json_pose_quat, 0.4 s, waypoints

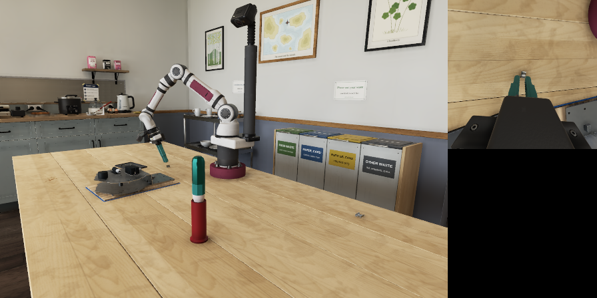R 180 -296 38, -30 20 -93, 13 98 17, 11. Camera 809 1027 377, -60 -78 -19, -80 61 1
{"arm": {"position": [0.180, -0.296, 0.038], "rotation": [0.156, -0.050, -0.982, -0.093], "gripper": 0.011}}

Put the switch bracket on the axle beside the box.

{"arm": {"position": [0.180, -0.296, 0.034], "rotation": [0.188, -0.124, -0.974, -0.026]}}
